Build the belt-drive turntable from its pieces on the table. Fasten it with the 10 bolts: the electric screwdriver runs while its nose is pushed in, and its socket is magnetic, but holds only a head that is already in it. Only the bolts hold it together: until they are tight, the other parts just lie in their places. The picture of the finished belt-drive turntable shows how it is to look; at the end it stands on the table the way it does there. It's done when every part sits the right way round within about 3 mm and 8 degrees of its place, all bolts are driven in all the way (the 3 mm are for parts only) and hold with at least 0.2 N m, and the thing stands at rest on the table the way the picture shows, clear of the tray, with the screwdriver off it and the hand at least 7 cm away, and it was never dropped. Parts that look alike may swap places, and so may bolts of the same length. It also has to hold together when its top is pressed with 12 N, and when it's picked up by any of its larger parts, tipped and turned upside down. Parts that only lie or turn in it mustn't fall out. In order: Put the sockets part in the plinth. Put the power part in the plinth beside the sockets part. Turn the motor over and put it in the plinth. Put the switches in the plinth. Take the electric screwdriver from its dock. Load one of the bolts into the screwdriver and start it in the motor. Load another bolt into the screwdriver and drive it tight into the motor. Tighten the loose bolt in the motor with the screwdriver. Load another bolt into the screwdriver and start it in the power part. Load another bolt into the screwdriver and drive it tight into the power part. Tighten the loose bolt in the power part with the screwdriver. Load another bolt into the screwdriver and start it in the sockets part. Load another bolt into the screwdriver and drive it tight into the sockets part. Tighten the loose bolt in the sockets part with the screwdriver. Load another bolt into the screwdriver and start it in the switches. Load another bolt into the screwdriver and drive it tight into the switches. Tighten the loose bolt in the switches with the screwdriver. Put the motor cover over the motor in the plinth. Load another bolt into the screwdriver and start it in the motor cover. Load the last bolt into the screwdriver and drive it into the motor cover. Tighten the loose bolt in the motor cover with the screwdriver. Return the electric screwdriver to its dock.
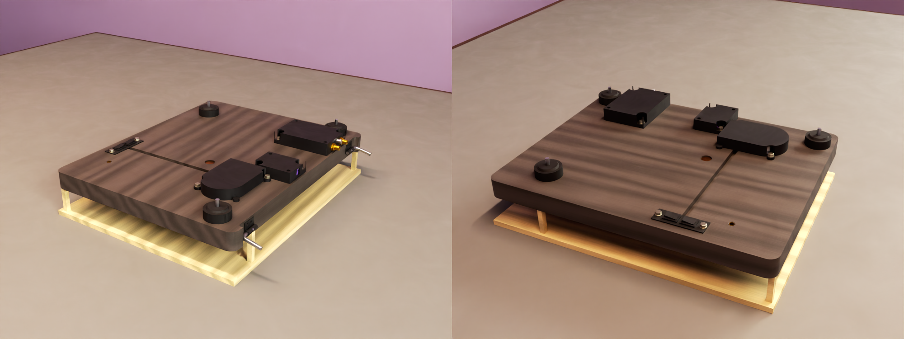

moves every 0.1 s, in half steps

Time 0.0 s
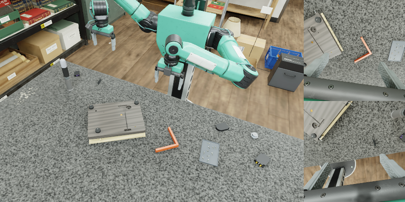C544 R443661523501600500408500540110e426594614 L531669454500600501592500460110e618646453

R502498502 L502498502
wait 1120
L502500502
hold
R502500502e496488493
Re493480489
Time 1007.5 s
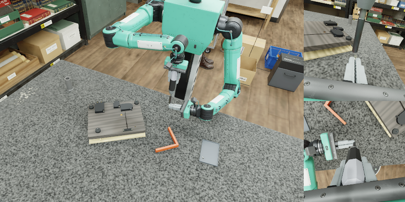C544 R540678474500600500405500532032e458639514 L540724474410521539540500592001e648727523

L497486497
L498486502
L498488502
L498488502
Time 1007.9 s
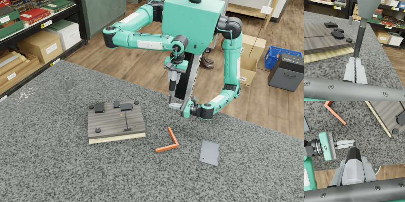C544 R540678474500600500405500532032e458639514 L539721473410521539540500592001e647727521

L497488503
L497484503
L497482505
L497484505
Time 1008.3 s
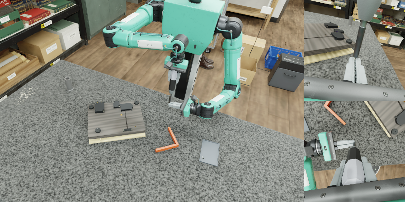C544 R540677474499600500405499532032e459638514 L539719473411522539540500592001e647727521

L498490502
L500500502
L502506502
hold
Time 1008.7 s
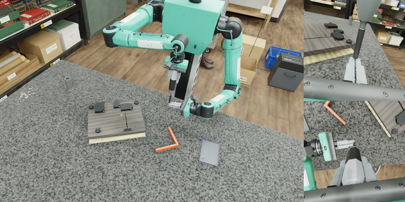C544 R540677474500600500405500532032e459638514 L539719473411522539540500592001e647727521

L500500502
hold
hold
hold
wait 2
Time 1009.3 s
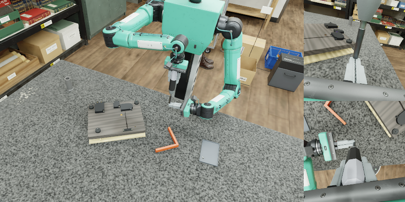C544 R540677474500600500405500532032e458638514 L539720473410521539540500592001e647727521

hold
hold
hold
hold
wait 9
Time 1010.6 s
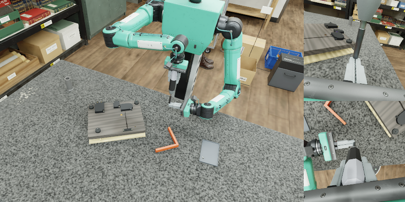C544 R540677474500600500405500532032e458638514 L539720473410521539540500592001e647727521

hold
hold
hold
hold
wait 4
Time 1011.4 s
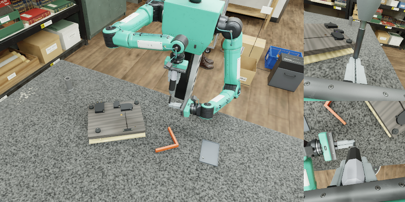C544 R540677474500600500405500532032e458638514 L539720473410521539540500592001e647727521

hold
hold
hold
hold
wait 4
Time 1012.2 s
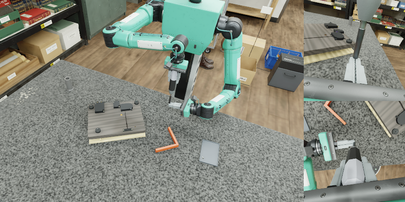C544 R540677474500600500405500532032e458638514 L539720473410521539540500592001e647727521

hold
hold
hold
hold
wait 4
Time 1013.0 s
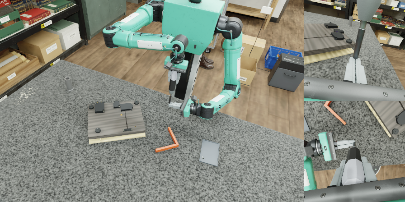C544 R540677474500600500405500532032e458638514 L539720473410521539540500592001e647727521

hold
hold
hold
hold
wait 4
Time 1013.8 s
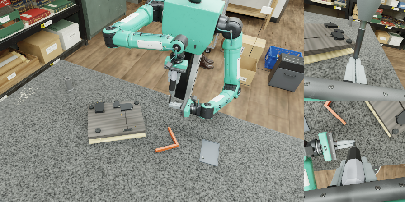C544 R540677474500600500405500532032e458638514 L539720473410521539540500592001e647727521

hold
L500498502500500500514
L500498502500500500509
hold
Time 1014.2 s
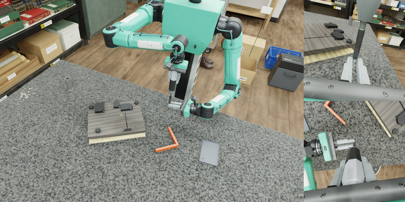C544 R540678474500600500405500532032e458639514 L539720473411521539540500592009e648727521

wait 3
L500498502
L514496497
L532494489500500498500
L550502466500500484500
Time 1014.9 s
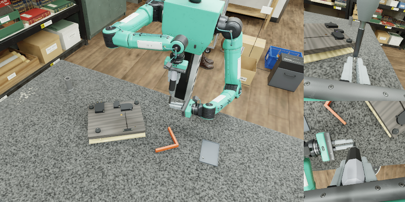C544 R540678474500600500405500532032e458639514 L541720472411521539540500592009e650726520

R498496502 L561510443502502465505
R486498501 L560520423500502445500
R467500501 L553528410498498429500
R444502505 L550530405497494423500
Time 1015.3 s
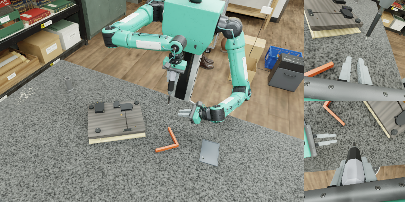C544 R537678473500600500405500532032e456639516 L555724457424552540538485591014e657716502

R424504507 L552530404494492421500
R409506506 L554528406491490422500
R402508502 L558524405489488423504
R398510501 L560522402485486425500
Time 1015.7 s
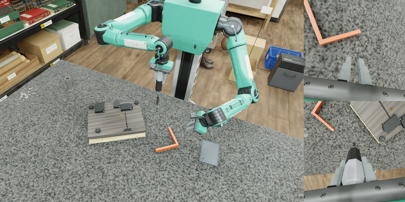C544 R519680474500600500405500532032e444641526 L566730436461586532519473594016e653702481

R398512501 L559520400481484426500
R400512500e447502557 L557518401477482427500
R404512501 L556516403473482428500
R416508503 L550520415474486438500e438456461
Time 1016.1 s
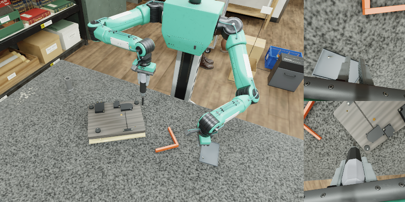C544 R498684473500600500405500532032e433642538 L579735415508598517494483598018e643691468

R433506505 L541526429476490450500
R454504506 L529534456482494467500
R470504505 L514536480490496482500
R480500502 L503530495494500493500
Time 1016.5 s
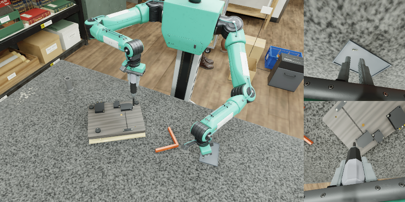C544 R488686474500600500405500532032e428642545 L586740404532594507485498599018e635686465

R486500501 L498522502
R490498502 L499514504
R494496501 L501508504
R497496503
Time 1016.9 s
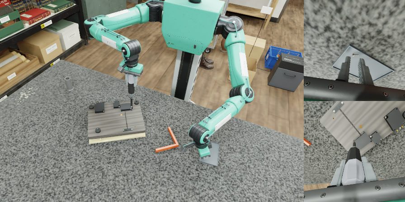C544 R485686474500600500405500532032e427643546 L586745404534594506486499599018e634687465

L502500502
hold
L500498502
hold
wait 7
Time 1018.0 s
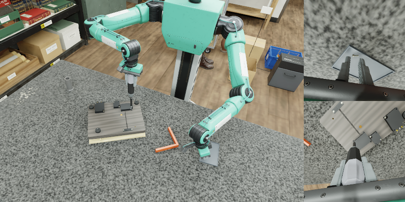C544 R484686474500600500405500532032e427643546 L586745404534594506486499599018e634688466

hold
hold
hold
hold
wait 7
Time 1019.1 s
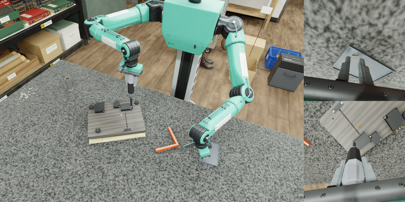C544 R484686474500600500405500532032e427643546 L586745404534594506486499599018e634688466

hold
hold
hold
hold
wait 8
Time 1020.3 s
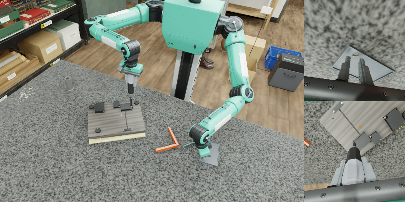C544 R484686474500600500405500532032e427643546 L586745404534594506486499599018e634688466

hold
hold
L501500504500498500500
L501504504500496500500
L501508504500494500500
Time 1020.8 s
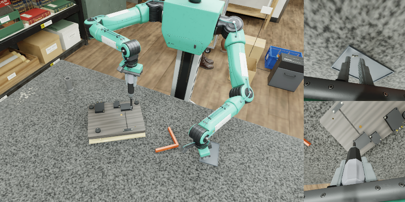C544 R484686474500600500405500532032e427643546 L586746404534594506484499599018e634688466

L503508503
L501508504
L500508502
L500506502
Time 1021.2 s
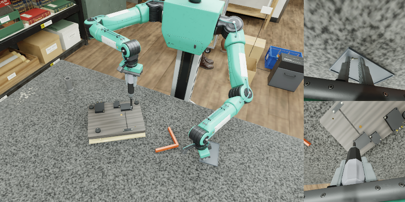C544 R484686474500600500405500532032e427643546 L586748404534594507483499598018e633689466

hold
L500498502
hold
hold
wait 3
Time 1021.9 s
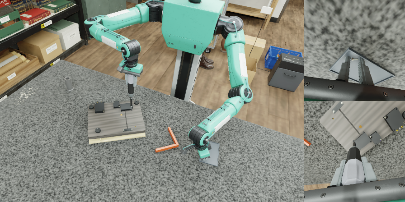C544 R484686474500600500405500532032e427643546 L586748404534594507483499598018e633689466

hold
hold
hold
hold
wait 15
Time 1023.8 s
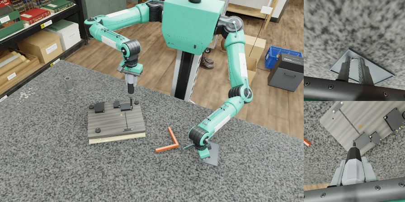C544 R484686474500600500405500532032e427643546 L586748404534594507483499598018e633689466

hold
hold
hold
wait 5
L502498502500500500493
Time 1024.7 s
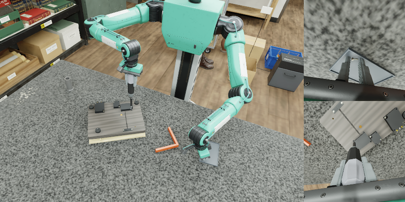C544 R484686474500600500405500532032e427643546 L586748404534594507483499598018e633689466

hold
hold
L501498504
hold
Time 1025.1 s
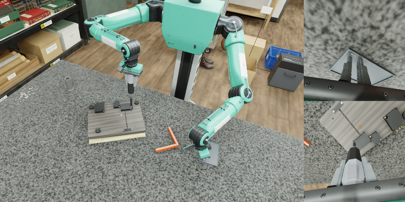C544 R484686474500600500405500532032e427643546 L586748404534594507483499598011e633689466

hold
L500496502
L502490502500504502500
L502484502500508502500
